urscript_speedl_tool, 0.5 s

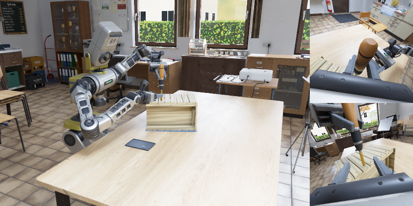R 4 409 1524, 58 11 81, 81 1 -59, 69. L 40 313 1563, 20 51 -84, -97 0 -24, 30. Base. Camera 662, 0 29 96, 100 0 0

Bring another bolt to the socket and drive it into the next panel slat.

speedl(in_tool([0.000, 0.000, 0.000, 0.00, 0.00, 0.00]), a=5) # right
rq_move(94) # right
speedl(in_tool([-0.010, 0.000, 0.005, 0.00, -0.02, 0.00]), a=5) # left
rq_move(254) # left
set_base([0.000, 0.000, 0.000])
